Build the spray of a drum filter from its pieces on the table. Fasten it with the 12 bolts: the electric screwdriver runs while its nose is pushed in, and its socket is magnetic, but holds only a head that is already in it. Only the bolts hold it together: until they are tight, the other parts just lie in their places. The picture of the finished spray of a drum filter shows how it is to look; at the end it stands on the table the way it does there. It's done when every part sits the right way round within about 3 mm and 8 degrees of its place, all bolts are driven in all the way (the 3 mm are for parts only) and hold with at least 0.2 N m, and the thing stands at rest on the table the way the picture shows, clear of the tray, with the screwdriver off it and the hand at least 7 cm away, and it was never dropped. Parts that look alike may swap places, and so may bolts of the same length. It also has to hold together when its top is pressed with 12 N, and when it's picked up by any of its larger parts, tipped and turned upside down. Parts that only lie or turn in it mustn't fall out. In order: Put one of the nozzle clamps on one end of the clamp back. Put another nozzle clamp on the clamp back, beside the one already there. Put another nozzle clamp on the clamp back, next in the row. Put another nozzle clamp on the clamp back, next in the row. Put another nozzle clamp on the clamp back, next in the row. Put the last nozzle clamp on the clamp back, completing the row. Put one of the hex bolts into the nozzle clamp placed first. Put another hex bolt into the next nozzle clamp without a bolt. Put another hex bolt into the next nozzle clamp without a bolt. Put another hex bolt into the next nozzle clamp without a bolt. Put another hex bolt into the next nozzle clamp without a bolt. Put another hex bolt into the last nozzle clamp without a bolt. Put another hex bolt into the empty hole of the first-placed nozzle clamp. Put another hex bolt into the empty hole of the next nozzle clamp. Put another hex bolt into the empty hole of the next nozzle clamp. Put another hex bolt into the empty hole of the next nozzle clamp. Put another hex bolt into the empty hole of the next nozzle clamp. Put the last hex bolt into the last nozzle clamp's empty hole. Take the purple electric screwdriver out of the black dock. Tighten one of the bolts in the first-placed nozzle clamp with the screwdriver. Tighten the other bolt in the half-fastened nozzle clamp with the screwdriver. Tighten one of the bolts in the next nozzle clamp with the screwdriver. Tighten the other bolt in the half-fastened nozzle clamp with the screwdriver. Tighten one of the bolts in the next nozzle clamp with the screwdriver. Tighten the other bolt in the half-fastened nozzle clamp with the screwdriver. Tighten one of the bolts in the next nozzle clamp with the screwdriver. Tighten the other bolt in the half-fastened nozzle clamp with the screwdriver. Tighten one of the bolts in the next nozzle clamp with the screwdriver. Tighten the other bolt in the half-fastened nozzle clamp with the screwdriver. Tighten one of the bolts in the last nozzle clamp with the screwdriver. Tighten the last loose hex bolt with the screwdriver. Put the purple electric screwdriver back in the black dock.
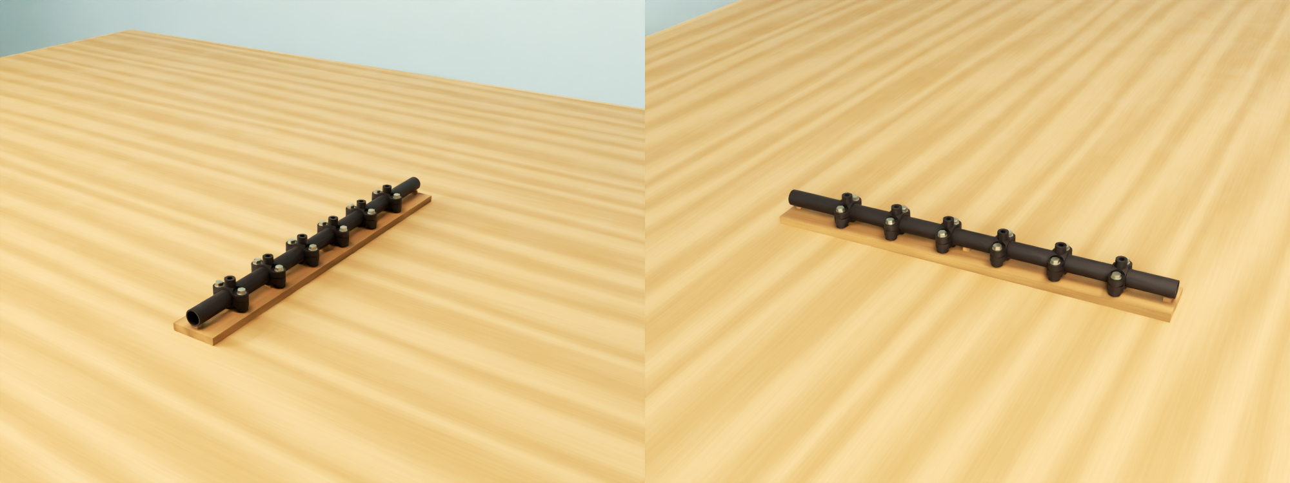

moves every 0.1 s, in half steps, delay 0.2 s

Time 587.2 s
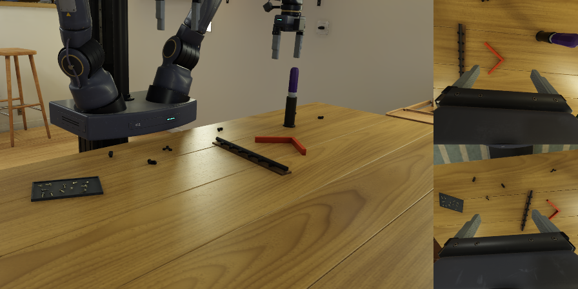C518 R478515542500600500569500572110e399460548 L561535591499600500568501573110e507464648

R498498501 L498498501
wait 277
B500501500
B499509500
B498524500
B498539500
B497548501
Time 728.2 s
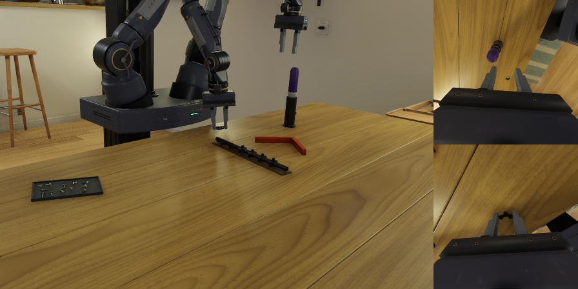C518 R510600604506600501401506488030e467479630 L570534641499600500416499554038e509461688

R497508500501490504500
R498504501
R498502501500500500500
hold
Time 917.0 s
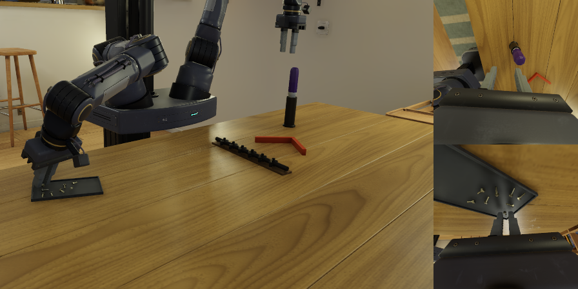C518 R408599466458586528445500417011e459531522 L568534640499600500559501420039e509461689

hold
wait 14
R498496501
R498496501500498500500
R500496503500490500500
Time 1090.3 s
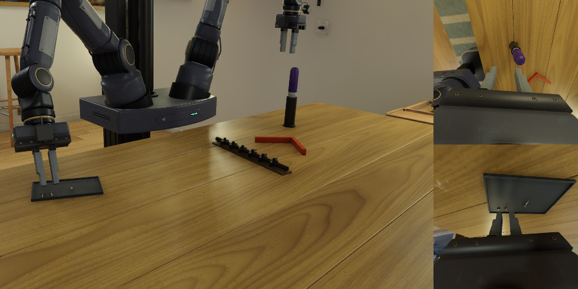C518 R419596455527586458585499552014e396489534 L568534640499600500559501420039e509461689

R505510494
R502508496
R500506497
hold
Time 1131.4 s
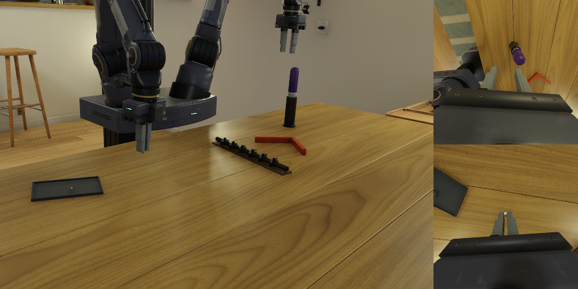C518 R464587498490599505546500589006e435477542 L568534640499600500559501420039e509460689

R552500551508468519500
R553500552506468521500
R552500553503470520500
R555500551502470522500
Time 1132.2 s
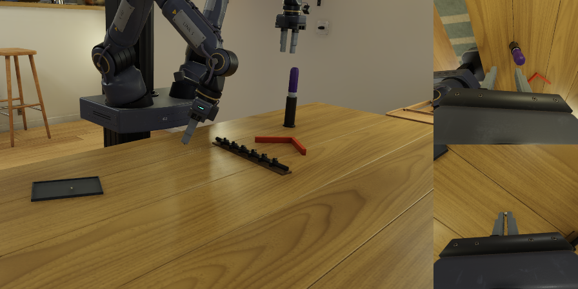C518 R489587520458591499500501600006e462484549 L568534640499600500559501420039e509460689

R548500549496470521500
R550502547495470519500
R553504548493468521500
R553504548493470521500
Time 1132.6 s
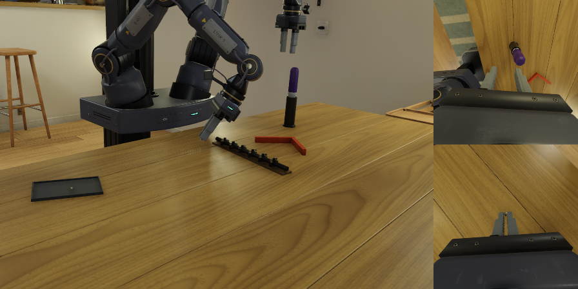C518 R500587531445583486476501597006e476490559 L568534640499600500559501420039e509461689

R551502549492470519500
R553504552491470517500
R557506557491470517500
R555512554491476515500
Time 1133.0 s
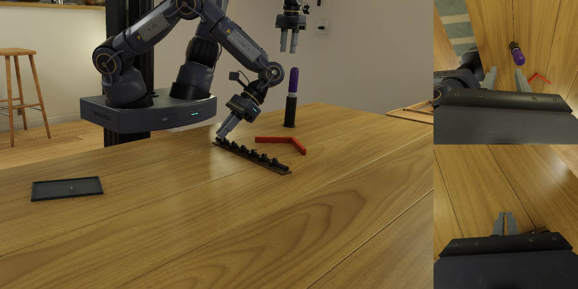C518 R512588542439572468454501589006e489498571 L568534640499600500559501420039e509461689

R553518552493484511500
R538518539495492504500
R520512522498496501500
R507506509
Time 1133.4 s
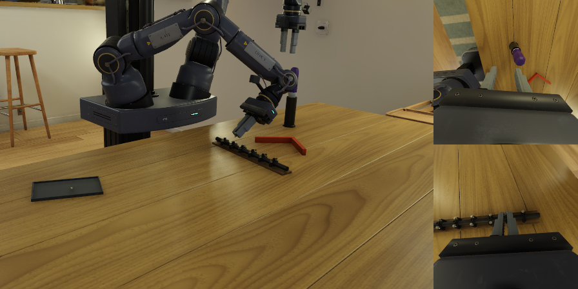C518 R525591554438563454441501581006e497509582 L568534640499600500559501420039e509461689

hold
hold
R498498501
hold
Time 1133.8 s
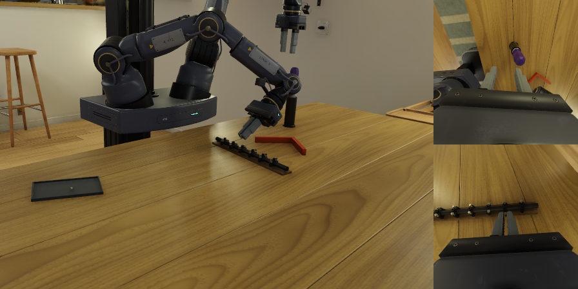C518 R527592556438563453440501580006e498511583 L568534640499600500559501420039e509461689

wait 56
R496498498
R495498497
R492500493
R489502493
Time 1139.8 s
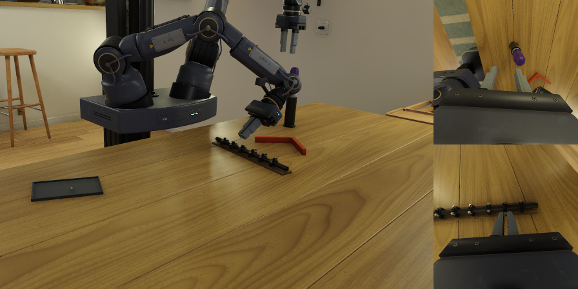C518 R526592556438563453440501580006e498511583 L568534640499600500559501420039e509461689

R489502493
R491500495
R489502493
R489502493
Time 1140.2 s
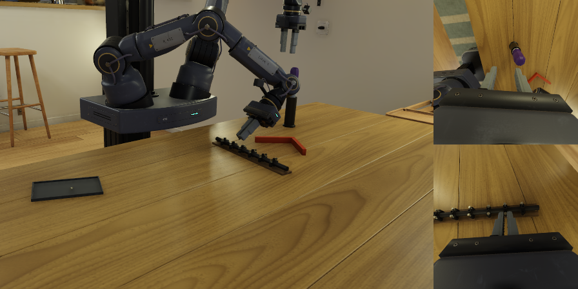C518 R525593554438563453440501580006e497510582 L568534640499600500559501420039e509461689

R489502493
R492504496
R493506498
R496506498
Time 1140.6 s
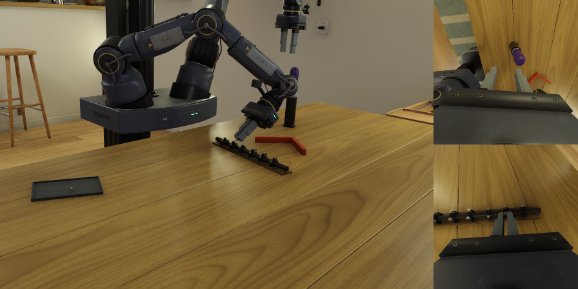C518 R523594553438563453440501580006e497509581 L568534640499600500559501420039e509461689

R497506500
R498504501
R498502501
hold
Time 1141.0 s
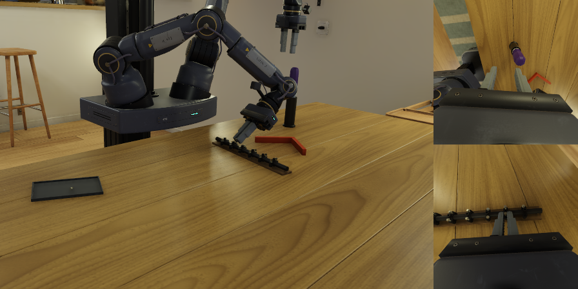C518 R523595553438563453440501580006e497510581 L568534640499600500559501420039e509461689

hold
hold
hold
hold
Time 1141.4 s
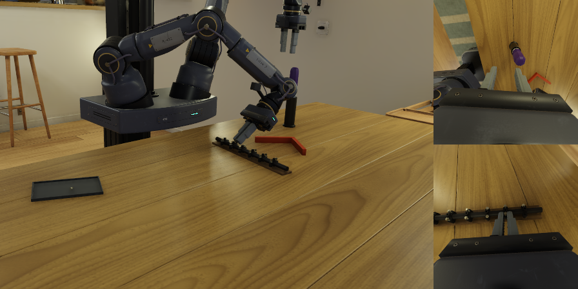C518 R523595553438563453440501580006e497510581 L568534640499600500559501420039e509461689

hold
hold
hold
hold
R497502500
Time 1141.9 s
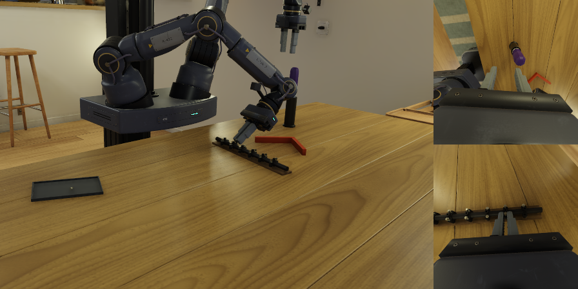C518 R523595553438563453440501580006e497510581 L568534640499600500559501420039e509461689

R497504500
R497506500
R499504498
R499502498
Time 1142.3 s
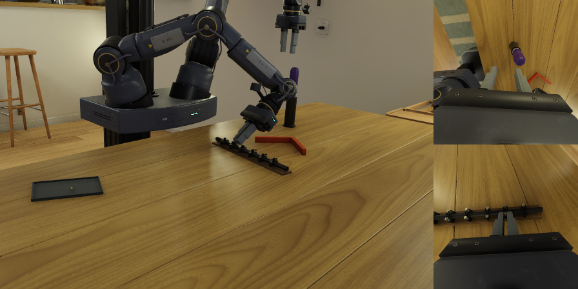C518 R523596553438563453440501580006e497511581 L568534640499600500559501420039e509461689

hold
hold
hold
hold
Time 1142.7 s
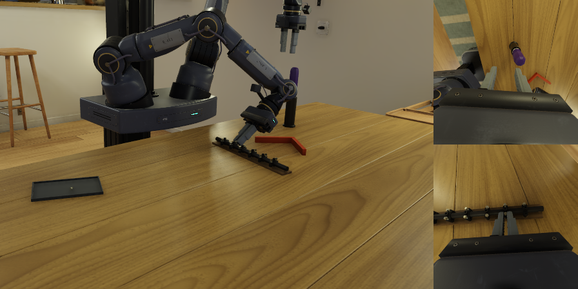C518 R523597553438563453440501580007e498511581 L568534640499600500559501420039e509461689

hold
hold
hold
hold
hold
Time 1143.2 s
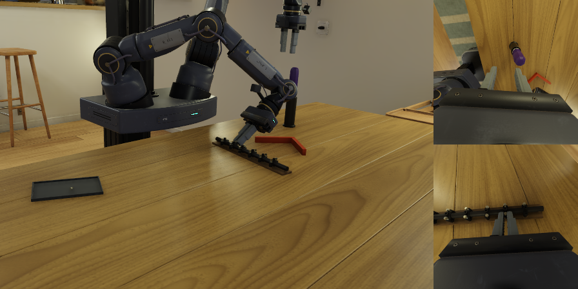C518 R523597553438563453440501580007e498511581 L568534640499600500559501420039e509461689

hold
hold
hold
hold
